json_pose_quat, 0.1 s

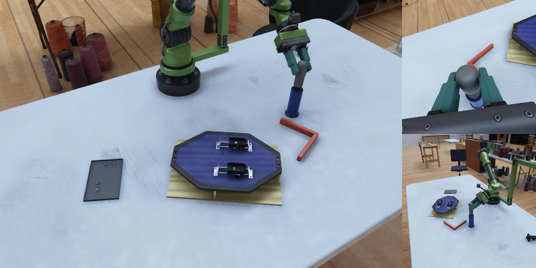R 361 259 181, 80 -15 -59, -18 -98 0, 34. Camera 1015 -469 768, -64 36 -68, 49 87 -1
{"arm": {"position": [0.361, 0.259, 0.181], "rotation": [0.042, 0.887, -0.083, 0.453], "gripper": 0.034}}

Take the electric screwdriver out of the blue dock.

{"arm": {"position": [0.361, 0.259, 0.209], "rotation": [0.042, 0.886, -0.083, 0.454], "gripper": 0.024}}
